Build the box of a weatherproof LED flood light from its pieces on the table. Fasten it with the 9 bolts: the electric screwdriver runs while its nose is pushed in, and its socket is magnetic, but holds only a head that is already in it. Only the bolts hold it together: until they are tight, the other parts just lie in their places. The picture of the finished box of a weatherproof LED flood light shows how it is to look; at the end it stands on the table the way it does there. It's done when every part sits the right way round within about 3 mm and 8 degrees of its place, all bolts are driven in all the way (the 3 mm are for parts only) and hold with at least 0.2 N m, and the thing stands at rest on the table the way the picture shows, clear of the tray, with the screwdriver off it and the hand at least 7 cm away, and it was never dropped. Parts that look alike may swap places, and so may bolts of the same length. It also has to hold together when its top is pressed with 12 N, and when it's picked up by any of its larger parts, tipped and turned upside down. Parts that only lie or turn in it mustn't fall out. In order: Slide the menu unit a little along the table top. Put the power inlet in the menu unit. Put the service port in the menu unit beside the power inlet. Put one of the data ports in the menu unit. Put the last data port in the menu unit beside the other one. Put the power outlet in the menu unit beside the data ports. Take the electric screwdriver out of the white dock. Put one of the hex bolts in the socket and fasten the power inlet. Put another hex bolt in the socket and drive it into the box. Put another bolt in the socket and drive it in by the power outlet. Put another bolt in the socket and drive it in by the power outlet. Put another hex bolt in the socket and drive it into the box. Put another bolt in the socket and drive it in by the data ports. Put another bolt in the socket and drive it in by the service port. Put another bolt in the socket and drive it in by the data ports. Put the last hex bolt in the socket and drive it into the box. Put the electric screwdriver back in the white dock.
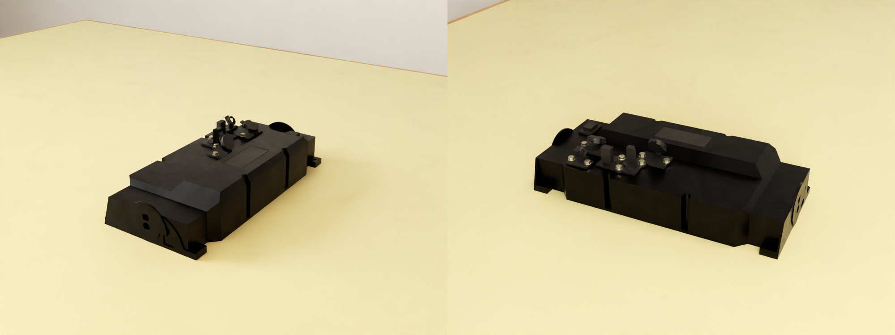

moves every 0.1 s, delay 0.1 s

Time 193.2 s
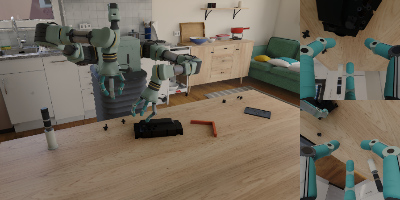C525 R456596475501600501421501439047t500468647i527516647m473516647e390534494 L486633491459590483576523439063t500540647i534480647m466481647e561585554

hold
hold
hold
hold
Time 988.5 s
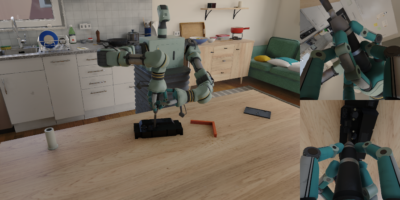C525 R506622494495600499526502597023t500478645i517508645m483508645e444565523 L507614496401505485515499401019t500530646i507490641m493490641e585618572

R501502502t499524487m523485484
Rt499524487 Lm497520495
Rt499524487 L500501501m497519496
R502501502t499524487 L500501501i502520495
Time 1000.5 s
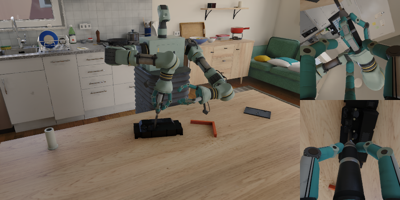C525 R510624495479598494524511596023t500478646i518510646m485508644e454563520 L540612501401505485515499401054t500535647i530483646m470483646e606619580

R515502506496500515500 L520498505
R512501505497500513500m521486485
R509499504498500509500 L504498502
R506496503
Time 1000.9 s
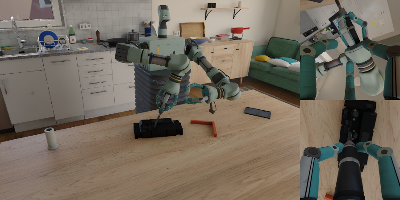C525 R515625496463592490522519596023t500478646i518510645m485508644e468559519 L546612502401505485515499401054t500535647i530483646m470483646e611618581

R503492502
R501487501
R500483501500500498500
R498481500501500497500
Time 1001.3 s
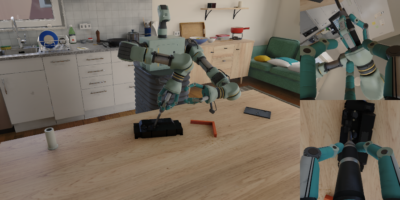C525 R516623496461591490521520596023t500478646i518510645m485508644e471557519 L546612502401505485515499401054t500535647i530483646m470483646e611618581

R497482500501500496500
R497487500
hold
Rt501522488
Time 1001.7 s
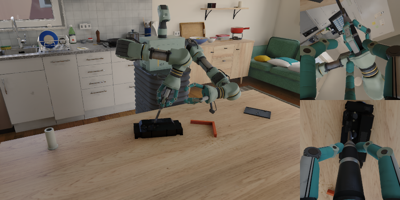C525 R515618496464593491522518596023t500478646i518510645m485508644e469554520 L546612502401505485515499401054t500535647i530483646m470483646e611618581

Rt501522488
Rt501522488
hold
R500498502
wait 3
Rt501523488
Rt501523488
Rt501523488
Rt501523488
Rt501523488
Rt501523488
Rt501523488m520486485
Rt501523488
Rt501523488
Rt501523488
Rt501523488
Rt501523488
Rt501523488
Rt501523488i476481482
Rt501523488
Rt501523488
Rt501523488
Rt501523488
Rt501523488
Rt501523488m520486486
Rt501523488
Rt501523488
Rt501523488
Rt501523488
Rt501523488
Rt501523488
Rt501523488
Rt501523488
Rt501523488
Rt501523488
Rt501523488
Rt501523488
Rt501523488
Rt501523488
Rt501523488
Rt501523488m519486486
Rt501523488
Rt501523488
Rt501523488
Rt501523488
Rt501523487
Rt501523487
Rt501523487
R501496502500500499500t501523487 L502499503501500499500
R502490503501500498500t501523487 L508500505506500498500e502498500
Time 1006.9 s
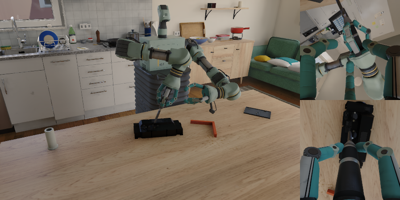C525 R515618496464593491522518596023t500478646i518510645m485508644e469554520 L546612502401505485515499401054t500535647i530483646m470483646e611618581

R506485507502498495500t501523487 L517502509513499495500t500498500i499501500m501501500
R513480514505496490500t501523487 L531505514522498492500t500496499i495502499m505503499
R522482523507493485500t501523488i476480482 L543507519530497488500t500492498i491505497m509505497
R532486532509491480500t501523487 L551508521535495486500t500489497i487507496m513507496
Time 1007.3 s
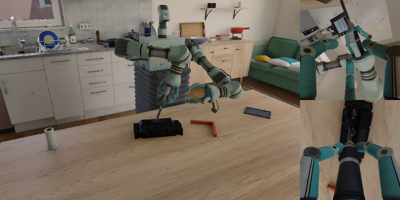C525 R516615497468594492522516596023t500478646i518509645m485508644e467553521 L550613503402510485516508402053t500534647i530483646m470483646e615617583

R539492539510490477500t501523488 L554509522538493484500t500493499i492505498m508504498
R542495542511489475500t501523488 L556510522539490483500t500493499i492505498m508505498
R543497543510489474500t501523488 L556510522538489483500t500494499i494504499m506504499
R543498543509489473500t501523488 L555511522537486483500t500494499i494504499m506504499
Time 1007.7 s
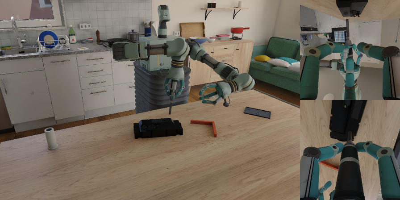C525 R530611509494600501512500599023t500478646i518509645m485508644e464559520 L569618511407535488529547417028t500524644i518489643m482489643e628608588

R544499544509490473500t501523488 L555511522536484482500t500497500i498501500m502501500
R544500543508490473500t501523488 L554511522535482481500t500496499i496502499m504502499
R543501543507490473500t501523488 L554511522534481481500t500496499i496502499m504502499
R541502541505490473500t501523488 L553511521533479481500t500496499i495503499m505503499
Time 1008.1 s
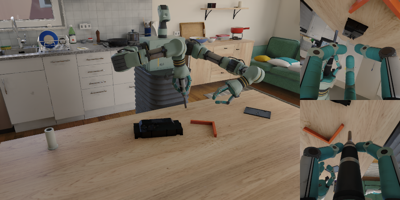C525 R546611524524596512497488599023t500478646i518509645m485508644e463571518 L589623518419558492553568450017t500518644i513493642m487492642e638598593

R536502536505491475500t501523488 L553512521531477480500t500499501i499500501m501500501
R529501528503493481500t501523488 L552511522530475480500t500497500i497501500m503501500
R519499519502496487500t501523488 L553512522528474479500t500497499i497502499m503502499
R510499511501498493500t501523488 L553511522526473479500t500496499i496503499m504503499
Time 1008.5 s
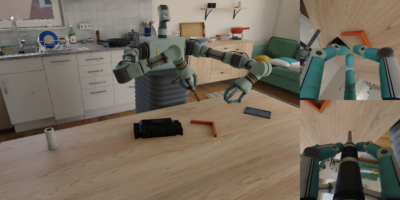C525 R560612536549585522482485597023t500478646i519509645m485508644e465585518 L608628525435576498576564494009t500515644i510494642m490494642e643588597

Rt501522488i475481481m518487487 L553511522524472478500t500499501i500500501m500501501
Rt501523488 L553511522522470477500t500498500i498501499m502501499
Rt501523488 L553512522520469476500t500497500i497501499m503501499
Rt501523488 L553511521518469476500t500496499i496502498m504502498e502493503
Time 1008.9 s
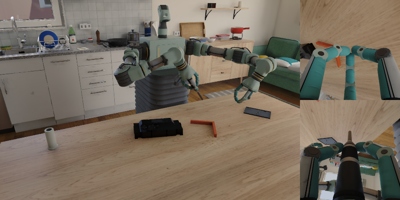C525 R562612539553581523480486597023t500478646i518509645m485508644e466589518 L627633533456590505584539538003t500512643i508496642m492496642e646582600

Rt501523488e502504500 L553511521516468475500t500500501i500500501m501500501
Rt501523488 L552512520514467475500t500498499i496502499m504502499
R499499501t501523488 L552515520512467474500t500497499
Rt501523488 L551512519509468475500t500496499i495503498m505502498
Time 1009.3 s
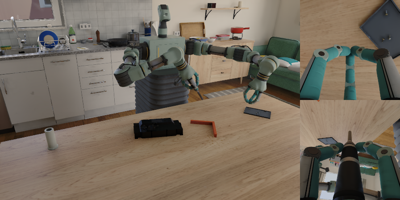C525 R562613539553581523480485597023t500478646i518509645m485508644e466589518 L647638540480597512569505572001t500510643i507496642m493496643e648580603

Rt501523488 L545509518507472477500i495502498m505502498
Rt501523488 L533507515505478482500t500496499
Rt501523488 L521504510503486487500i494503497m506503497
Rt501523488 L510502505501493493500t500496498
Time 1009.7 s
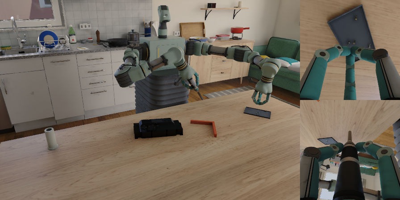C525 R563612539553581523480485597023t500478646i518509645m485508644e466589518 L664642546502598518538482591000t500509644i506497643m494497643e649580605

Rt501523488 Lt500496498
Rt501523488 Li494503497m506503497
Rt501523488
Rt501523488 Lt500495498
Rt501523488
Rt501523488
